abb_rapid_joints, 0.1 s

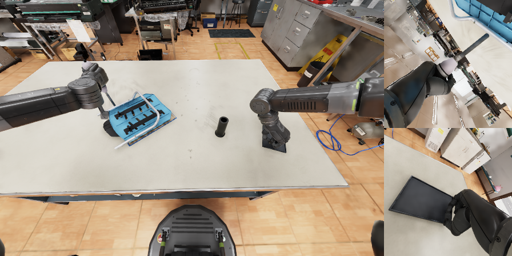R joints 116 39 -134 97 98 -95 170, 440 -338 771, -7 0 -100, -52 -85 3, 0, tips 17 39 106, 19 52 108, 7 45 64, -10 42 58, -22 41 52. L joints 110 62 -112 106 8 -68 8, 630 443 969, 44 89 -12, -88 45 14, 0, tips 36 -63 103, 20 -36 70, 6 -34 70, -9 -30 65, -22 -29 64. Torso joints 191. Base. Camera 150 2 1265, 60 1 -80, 1 -100 0
T_ROB_R: MoveAbsJ [116.0,39.4,-134.0,96.5,97.8,-95.3,169.8], vmax, fine, tool0;
T_ROB_R: g_MoveTo 0.0;
T_ROB_R: Set_thumb [17.0,39.4,106.2];
T_ROB_R: Set_index [19.2,52.2,107.6];
T_ROB_R: Set_middle [6.6,44.9,64.3];
T_ROB_R: Set_ring [-10.4,42.0,57.5];
T_ROB_R: Set_little [-21.6,41.3,52.4];
T_ROB_L: MoveAbsJ [110.4,61.6,-112.4,106.0,7.6,-68.3,8.1], vmax, fine, tool0;
T_ROB_L: g_MoveTo 0.0;
T_ROB_L: Set_thumb [35.6,-63.4,102.5];
T_ROB_L: Set_index [19.7,-35.9,69.9];
T_ROB_L: Set_middle [5.6,-34.4,69.7];
T_ROB_L: Set_ring [-9.3,-30.5,65.0];
T_ROB_L: Set_little [-21.6,-29.3,63.6];
Set_torso [190.5];
Set_base [0.0,0.0,0.0];

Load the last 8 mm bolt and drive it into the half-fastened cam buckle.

T_ROB_R: MoveAbsJ [118.6,38.7,-132.8,97.7,97.1,-98.0,160.1], vmax, fine, tool0;
T_ROB_R: g_MoveTo 0.1;
T_ROB_R: Set_thumb [17.2,42.8,104.7];
T_ROB_R: Set_index [20.1,49.0,105.3];
T_ROB_R: Set_middle [6.6,44.9,64.2];
T_ROB_R: Set_ring [-10.6,42.2,57.2];
T_ROB_R: Set_little [-20.9,40.5,53.0];
T_ROB_L: MoveAbsJ [111.3,61.5,-111.2,107.1,9.8,-66.5,7.2], vmax, fine, tool0;
T_ROB_L: Set_thumb [34.2,-64.9,101.6];
T_ROB_L: Set_index [21.0,-45.9,54.9];
T_ROB_L: Set_middle [5.4,-46.5,58.8];
T_ROB_L: Set_ring [-11.0,-42.7,53.2];
T_ROB_L: Set_little [-22.2,-40.4,47.6];
